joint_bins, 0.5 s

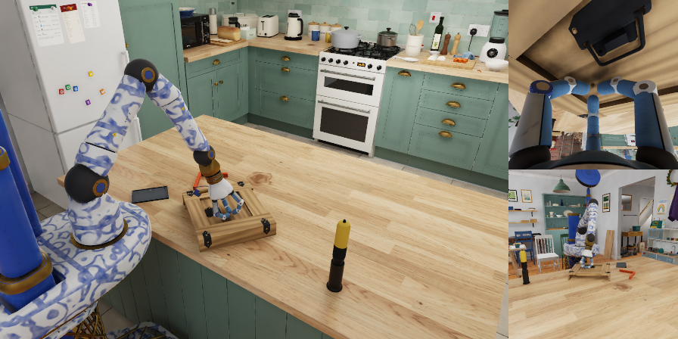R joints -6 40 -23 122 -11 9 6, 468 -162 53, 14 -30 -94, 98 -6 17, 14, tips 0 -15 133, 13 7 132, -13 7 133. Torso joints 533. Base. Camera -385 -884 868, 71 51 -49, 58 -81 0

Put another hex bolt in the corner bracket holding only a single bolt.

128 130 128 128 128 127 128 24 128 128 128 128 128 128 128 128 128 128 128 128 128
